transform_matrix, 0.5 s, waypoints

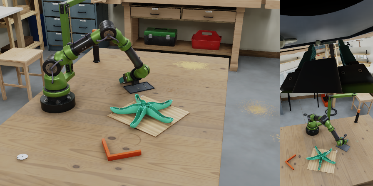R 253 348 21, -60 60 -53, -71 -71 0, 62. Camera 788 -1380 809, -23 87 -44, 97 25 -1
matrix: 0.375 -0.709 -0.598 0.253 -0.372 -0.705 0.603 0.348 -0.849 -0.004 -0.528 0.021; gripper: 0.062

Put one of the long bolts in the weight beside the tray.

matrix: 0.455 -0.710 -0.538 0.252 -0.458 -0.704 0.542 0.349 -0.764 0.000 -0.646 0.051; gripper: 0.070
